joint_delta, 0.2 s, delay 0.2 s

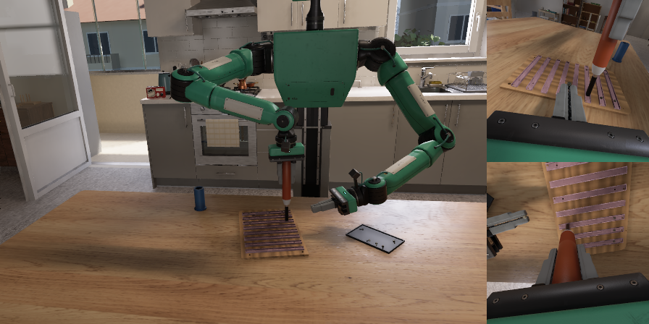R joints 80 31 -104 108 -103 75 67, 500 -91 165, -1 0 -100, 22 -98 -1, 29. L joints 25 33 -60 89 -51 25 -96, 535 5 80, 28 -94 -21, -96 -29 0, 2. Torso joints 738. Base. Camera 1617 -32 606, -93 -17 -32, -17 99 -4

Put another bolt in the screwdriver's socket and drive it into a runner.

R497505501500499495499471 L501500500500500500501498 B500500500
